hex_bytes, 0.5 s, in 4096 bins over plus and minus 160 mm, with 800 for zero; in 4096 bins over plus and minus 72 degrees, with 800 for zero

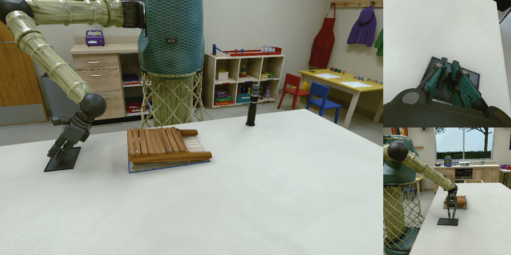R -483 473 718, -63 75 -18, -29 -2 96, 12. Base. Camera 517, 1 45 89, 100 -2 0

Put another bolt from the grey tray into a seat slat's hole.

784802821801911809E51800800800
